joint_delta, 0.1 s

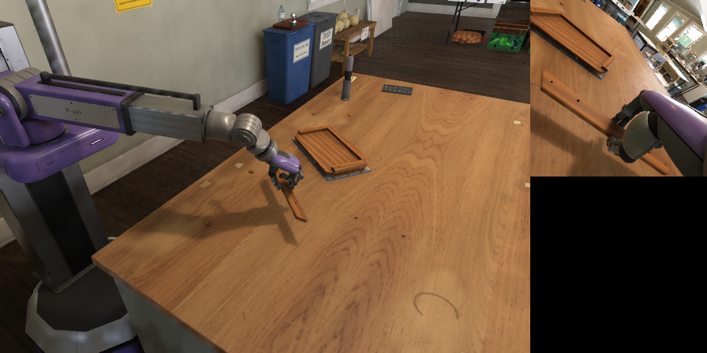R joints -21 86 180 19 -54 -33, 727 326 85, -1 -1 -100, 68 74 -1, 22, tips 15 28 122, 24 64 123, 6 66 123, -8 29 66, -17 31 57. Torso joints 595. Base. Camera 1155 -381 698, -47 67 -58, 82 57 -2

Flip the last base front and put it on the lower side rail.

R459508508479505541485t501508498i499495499m500498499r500500499l500500500 B500500500
